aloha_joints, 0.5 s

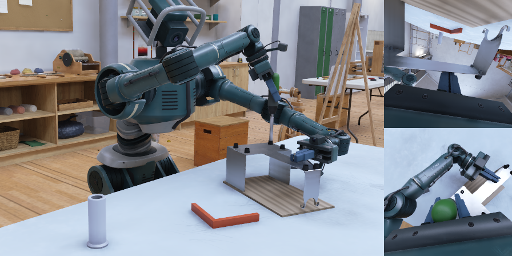R joints 108 7 -76 93 -94 88 -127, 441 97 276, 39 27 -88, 58 -82 0, 32. L joints 75 8 -82 30 -14 78 -99, 594 -40 132, -18 -98 -6, 98 -18 0, 2. Torso joints 262. Base. Camera 1180 -1194 465, -63 75 -20, 76 65 2
[1.309, 0.146, -1.425, 0.524, -0.247, 1.361, -1.729, 0.02, 1.884, 0.124, -1.328, 1.618, -1.637, 1.532, -2.224, 0.30, 0.262, 0.000, 0.000, 0.000]

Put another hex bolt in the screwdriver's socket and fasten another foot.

[1.309, 0.143, -1.425, 0.518, -0.247, 1.364, -1.729, 0.00, 1.874, 0.126, -1.335, 1.621, -1.641, 1.527, -2.226, 0.00, 0.262, 0.000, 0.000, 0.000]
